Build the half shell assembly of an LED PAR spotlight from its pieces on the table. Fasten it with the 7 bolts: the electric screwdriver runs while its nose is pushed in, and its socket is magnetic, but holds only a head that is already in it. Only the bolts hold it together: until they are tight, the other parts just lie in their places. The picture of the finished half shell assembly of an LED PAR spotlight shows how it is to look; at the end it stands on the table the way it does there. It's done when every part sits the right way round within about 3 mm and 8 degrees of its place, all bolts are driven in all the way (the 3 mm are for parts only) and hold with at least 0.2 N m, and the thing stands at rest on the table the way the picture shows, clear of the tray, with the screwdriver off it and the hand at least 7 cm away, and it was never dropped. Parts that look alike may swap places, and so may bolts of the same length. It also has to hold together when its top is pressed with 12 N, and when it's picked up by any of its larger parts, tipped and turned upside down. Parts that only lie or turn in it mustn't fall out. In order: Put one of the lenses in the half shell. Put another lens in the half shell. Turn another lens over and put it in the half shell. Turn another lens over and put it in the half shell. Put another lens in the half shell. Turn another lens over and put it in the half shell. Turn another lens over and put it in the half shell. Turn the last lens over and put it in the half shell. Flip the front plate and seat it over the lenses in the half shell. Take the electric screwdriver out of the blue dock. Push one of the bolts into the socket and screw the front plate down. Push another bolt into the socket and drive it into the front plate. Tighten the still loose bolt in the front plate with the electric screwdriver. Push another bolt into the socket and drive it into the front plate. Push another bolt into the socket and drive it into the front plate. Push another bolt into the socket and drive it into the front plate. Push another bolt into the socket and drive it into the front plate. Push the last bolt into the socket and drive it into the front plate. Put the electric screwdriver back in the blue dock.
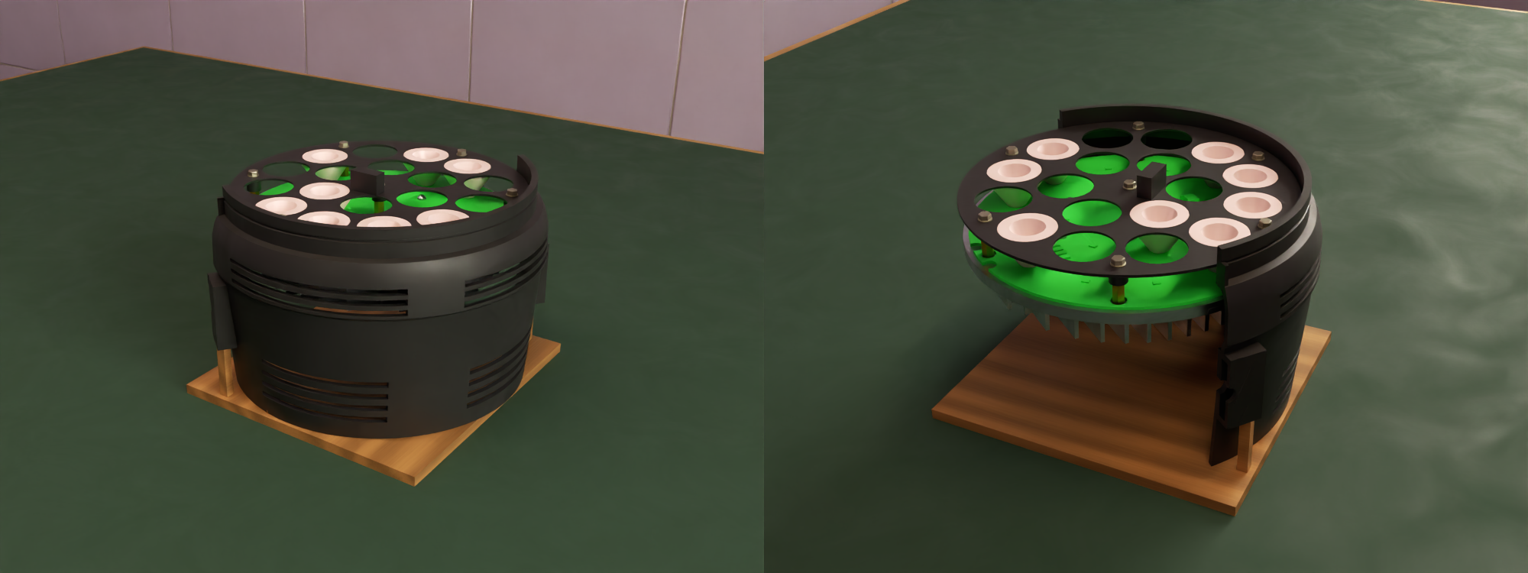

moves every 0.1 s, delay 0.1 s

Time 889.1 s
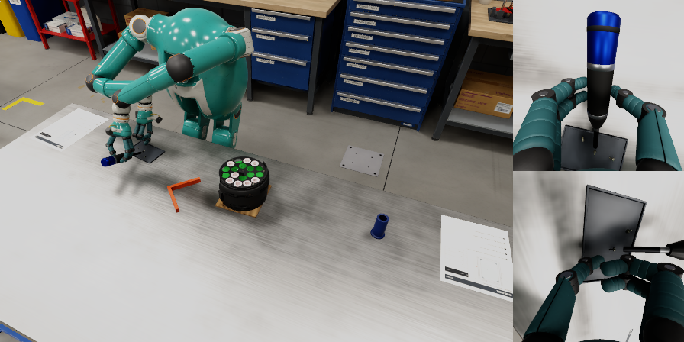C542 R376740569488595470465468412000t500500646i512511608m488511609e319696623 L361728529483589458407500538028t500524645i512479646m488478646e434638540

R500506490500503500500 L500503505
R499505495 L500502503
R499504497
R500504499 L500500501m500519493
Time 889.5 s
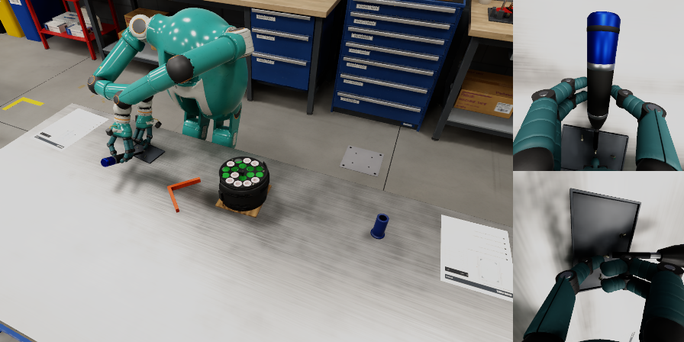C542 R376743566487595470463468413000t500500646i512511608m488511609e320697622 L361729531482589459408500540028t500524645i512479646m488479646e434638540

hold
R500500500
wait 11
L501499501
L501499502
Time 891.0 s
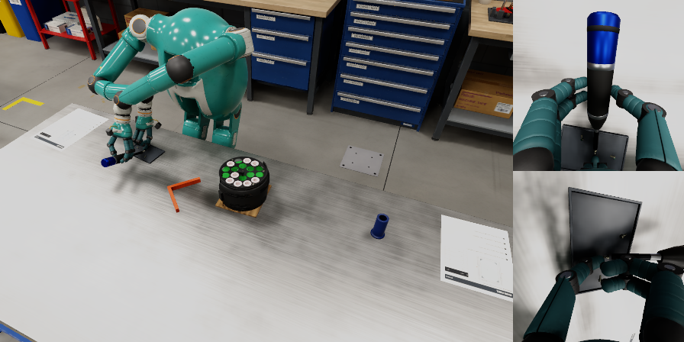C542 R376743566487595470463468413000t500500646i512511608m488511609e320697622 L361729531482589459408500540028t500524645i512479646m488478646e434638540

R500500499 L501499502
L501498502
hold
L500499501
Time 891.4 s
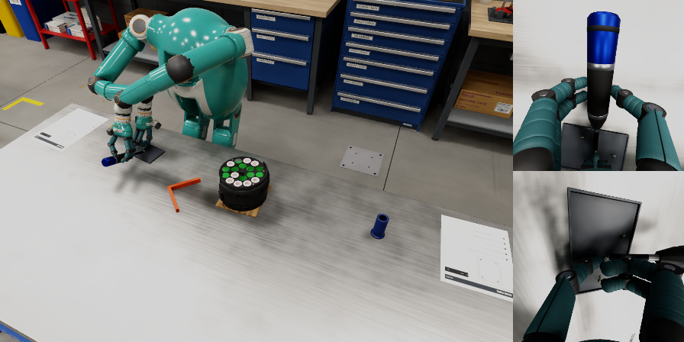C542 R376743565487595470463468413000t500500646i512511608m488511609e320697622 L362729532482589459408500540028t500524645i512479646m488478646e434638540

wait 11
R500500499
hold
R499499498
hold
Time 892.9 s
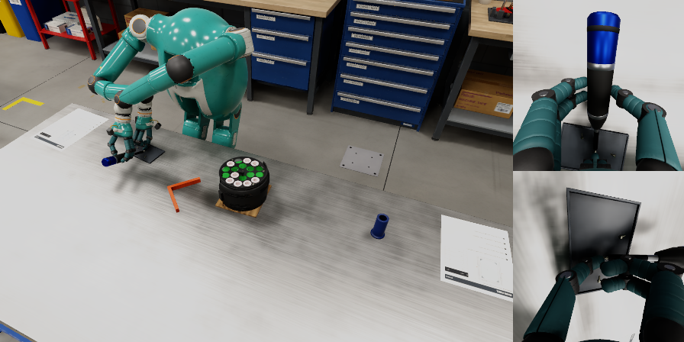C542 R376743565487595470463468413000t500500646i512511608m488511609e320697622 L362729532482589459408500540028t500524645i512479646m488478646e434638540

R499500498
hold
R500500499
hold
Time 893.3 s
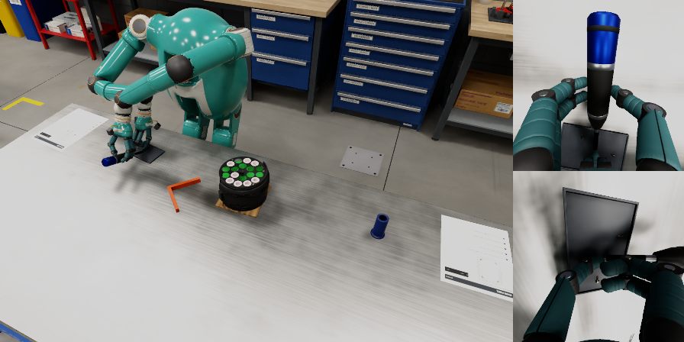C542 R375743564487595470463468413000t500500646i512511608m488511609e320697621 L362729532482589459408500540028t500524645i512479646m488478646e434638540

hold
hold
R499500499
hold
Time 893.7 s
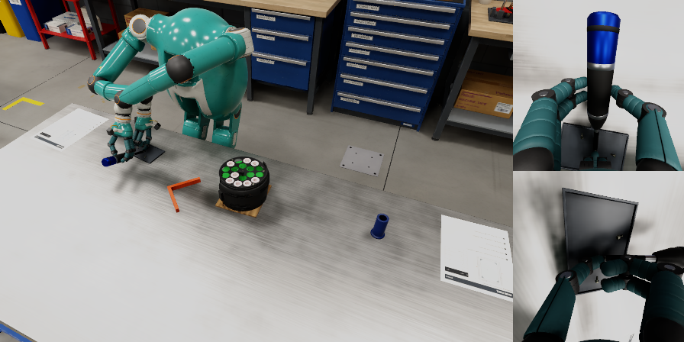C542 R375743564487595470463468413000t500500646i512511608m488511609e320696621 L362729532482589459408500540028t500524645i512479646m488478646e434638540

hold
hold
Lt500474489
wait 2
Rt500501500
Re518527517
hold
R500501501 L500499501500501501500
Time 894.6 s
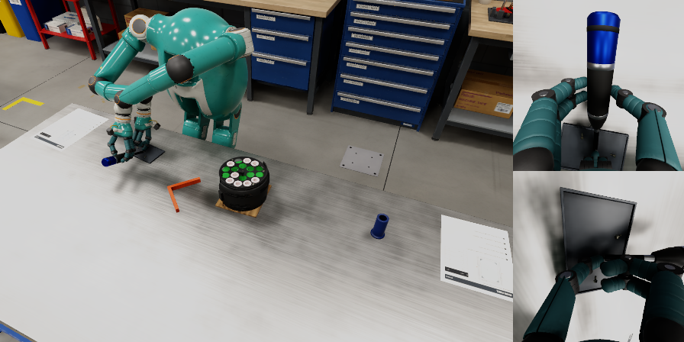C542 R375743564488595471463468413000t500500646i512511608m488511609e325703626 L361729532482589459408500540028t500524645i512479646m488478646e434638540

L501499500502503505500e508496494
R500500499 L502500499504505510500
Rt500501499 L502499499506507512500
L502499499506507513500
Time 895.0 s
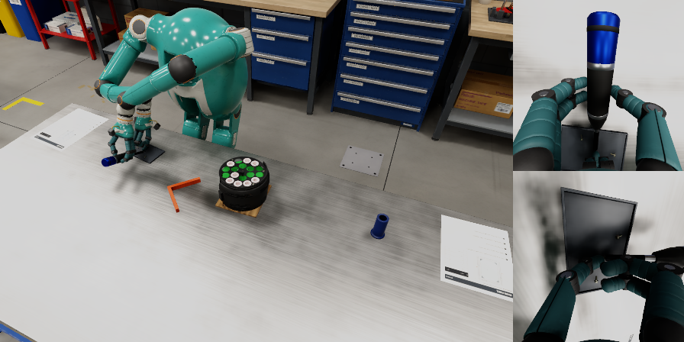C542 R375743564487595470463468413000t500500646i512511608m488511609e325703626 L362729531471589464411489544028t500524645i512478646m488478646e441638535

L502499499506507513500
L502500499506507513500
L502500499505507513500
L502500500505507513500
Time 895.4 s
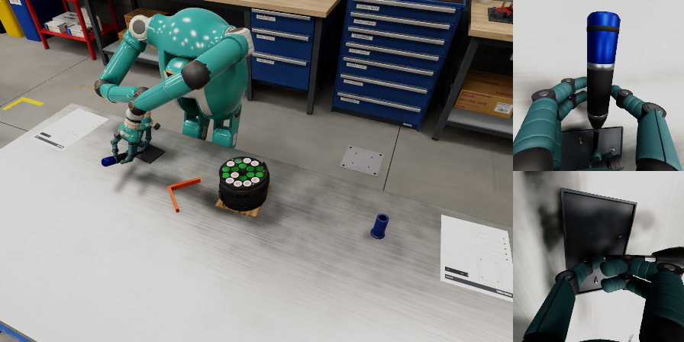C542 R375743564487595470463468413000t500500646i512511608m488511609e325703626 L362730531451584475420469551028t500524645i512478646m488478646e453642529

L502500500506507513500
L502500499506508512500
L502501499506508512500
Rt500502499 L501501499505507512500
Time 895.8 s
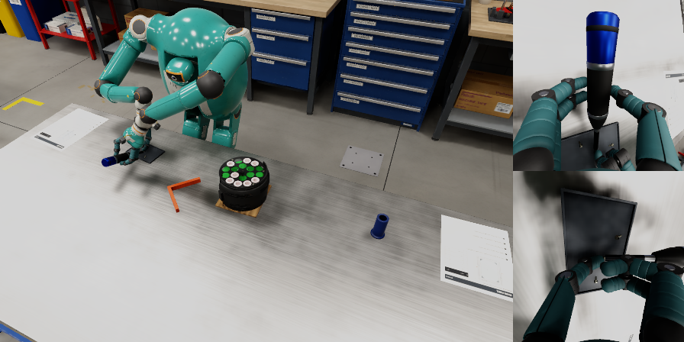C542 R375743564487595470463468413000t500499646i512511608m488511609e325703626 L362730531434575488434451556028t500524645i512478646m488478646e465649526

L501501499503504508500e514511498
L501499500
hold
hold
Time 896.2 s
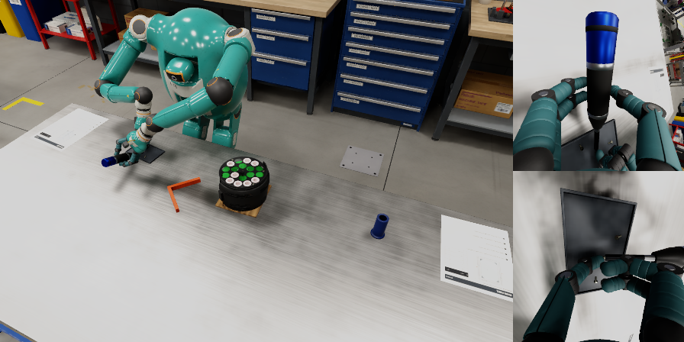C542 R375743564487595470463468413000t500499646i512511608m488511609e325703626 L362730531427568494442442557028t500523645i512478646m488478646e468651525

hold
hold
Rt500503499
hold
R500500500
hold
R500500500
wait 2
R500499501
R501497503t500502499
R503494506500501500500 L500498499
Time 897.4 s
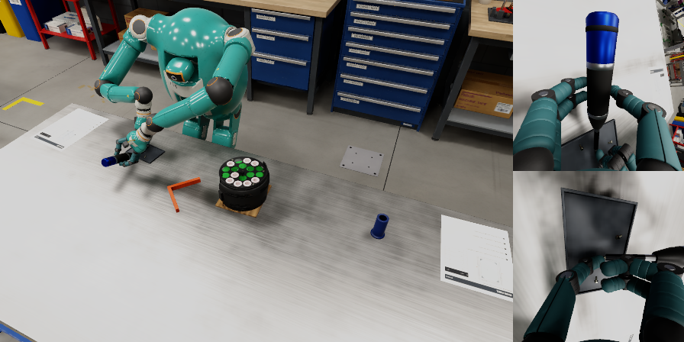C542 R375743564487595470463468413000t500501646i512511608m488511609e325703626 L362730531427569494441443557028t500523645i512478646m488478646e468651525

R504492509t500500499 L499496497499499499500
R504492513t500499501 L498494496498497495500
R504494516t500498501 L497493496496495491500
R503495515 L495493496494492486500
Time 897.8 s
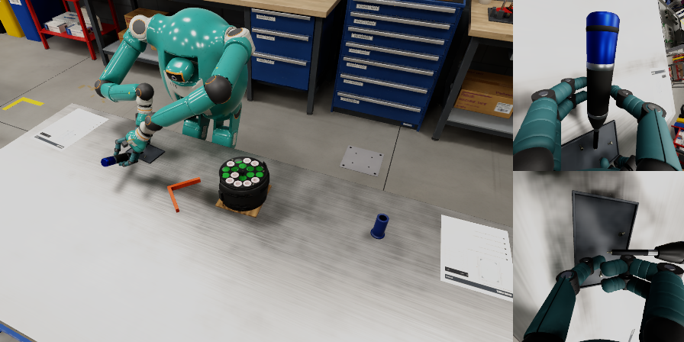C542 R377740568487595470462467413000t500501645i512511608m488511609e325704627 L362729530431572491437447557028t500523645i512478646m488478646e464646526

R502496511 L495494496492490483500
L495493496491490481500e455469519
R500500502 L496494496491489480500
L495493496491489481500
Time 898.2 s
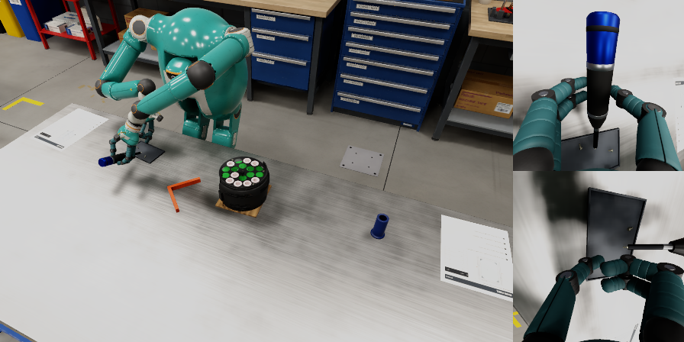C542 R377738572487595470462467413000t500500646i512511608m488511609e325704628 L360727528453585474419471551028t500523645i512478646m488478646e446634533

L496494497492490482500
L497494497494492486500
L498496498496494490500
L499498499497497495500
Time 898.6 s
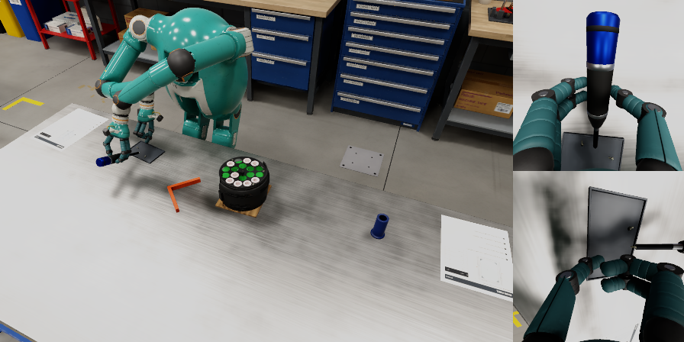C542 R377738572487595470462468413000t500500646i512511608m488511609e325704628 L359725526477589461409495542028t500523645i512478646m488478646e435633540

L500498500
hold
hold
hold
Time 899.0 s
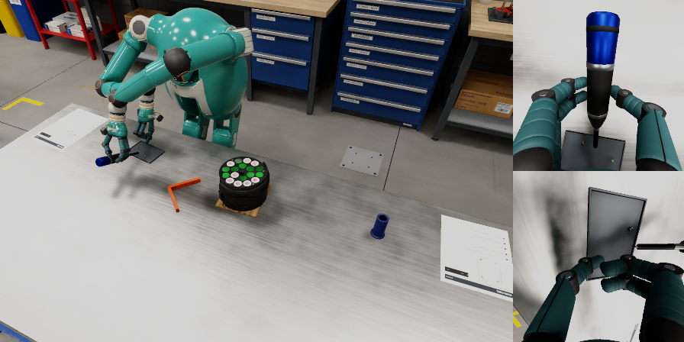C542 R377738572487595470462468413000t500500646i512511608m488511609e325704628 L359725526482589458408500540028t500523645i512478646m488478646e433633542

hold
hold
hold
hold
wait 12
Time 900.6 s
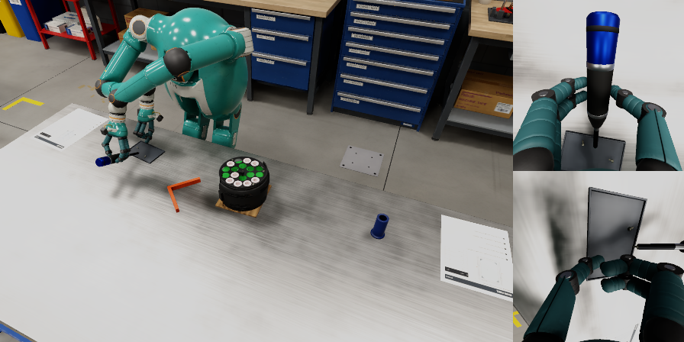C542 R377738572487595470462468413000t500500646i512511608m488511609e325704628 L359725526482589458408500540028t500523645i512478646m488478646e433633542

hold
hold
hold
hold
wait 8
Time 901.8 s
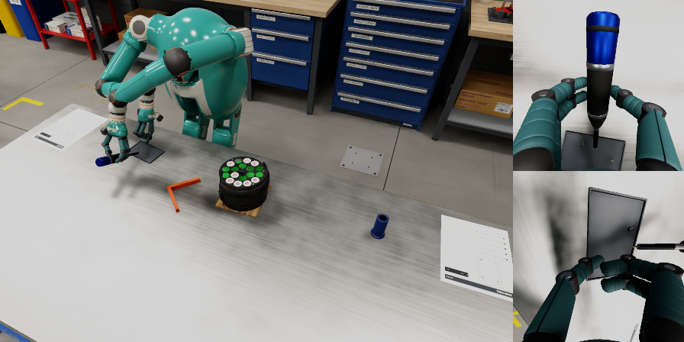C542 R377738572487595470462468413000t500500646i512511608m488511609e325704628 L359725526482589458408500540028t500523645i512478646m488478646e433633542

hold
hold
hold
hold
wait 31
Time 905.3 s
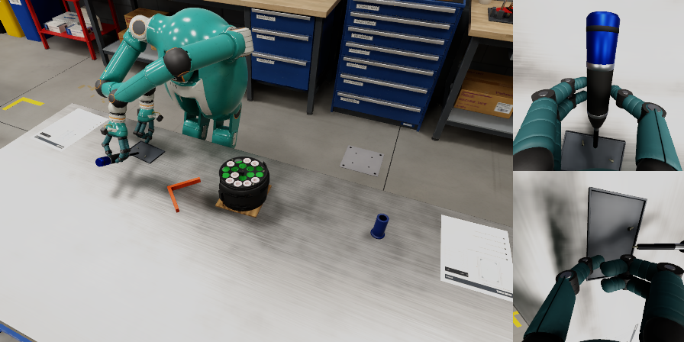C542 R377738572487595470462468413000t500500646i512511608m488511609e325704628 L359725526482589458408500540028t500523645i512478646m488478646e433633542

hold
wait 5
L502498499502497500500
L507498497504493500500
L515497493506486501500
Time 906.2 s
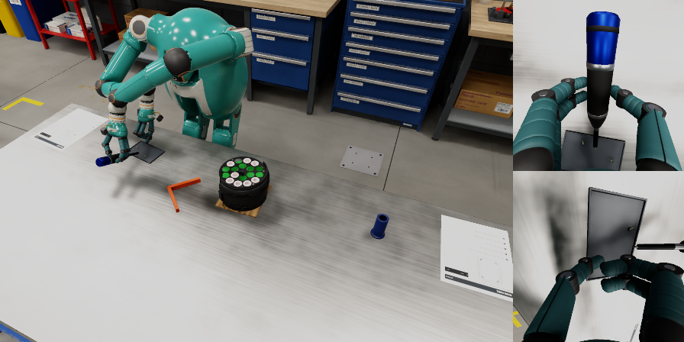C542 R377738572487595470462468413000t500500646i512511608m488511609e325704628 L360724525483590460407499537028t500523645i512478646m488478646e434633541

L523496489509477502500
L530494486511470502500e518496487
L534495484513466502500
L535495485514464501500
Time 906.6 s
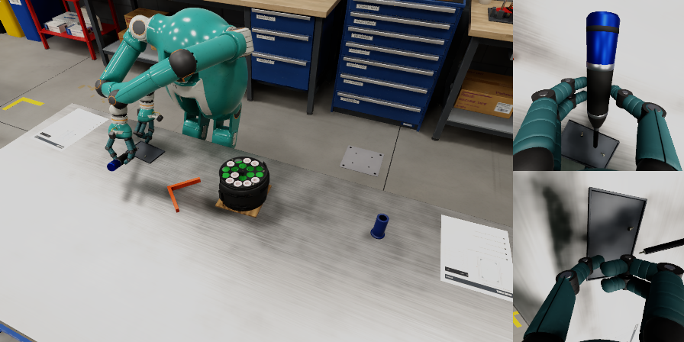C542 R377738572487595470462468413000t500500646i512511608m488511609e325704628 L371723521494595468400494501028t500523645i512478646m488478646e441632536

L535494488514463500500
L535494491513462500500
L535496493513463499500
L534495494513463498500e523500490
